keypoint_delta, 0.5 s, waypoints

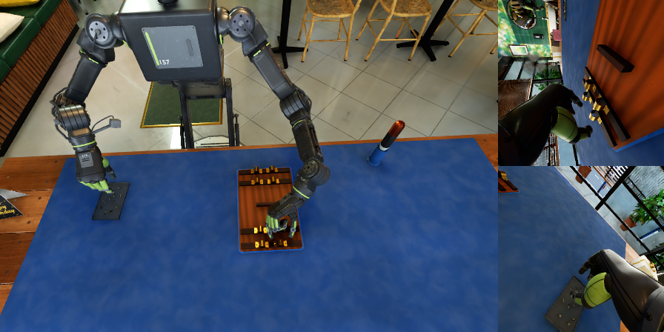R -459 691 379, 0 100 0, 21 0 -98, 23, tips 16 20 124, 15 74 126, 7 43 74, -10 40 66, -21 39 59. L 82 769 233, 4 69 -73, 100 1 6, 27, tips 15 -18 124, 15 -77 126, 6 -43 74, -10 -40 66, -22 -39 60. Base. Camera 824, -2 85 53, 100 2 0

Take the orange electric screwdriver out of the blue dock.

R500500500501500496499500505t500500500i500500500m500500500r500500500l501500499 L513430515551549605538543540t500513500i500488500m500500500r500500500l500500500 B500500500
